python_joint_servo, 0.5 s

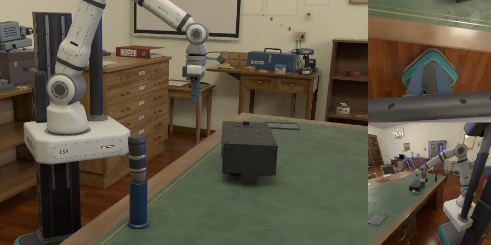R joints -53 15 109 0 57 1, 340 375 173, 0 -1 -100, 80 -61 0, 17. Torso joints 380. Base. Camera 1678 -373 461, -86 46 -24, 46 89 3
arm.servo_j([-0.933, 0.254, 1.895, -0.009, 0.999, 0.016])
arm.gripper.move(0.017)
torso.move(0.380)
base.move(0.000, 0.000, 0.000)

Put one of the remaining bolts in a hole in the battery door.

arm.servo_j([-0.936, 0.255, 1.892, 0.004, 0.999, 0.003])
base.move(-0.082, -0.005, 0.292)
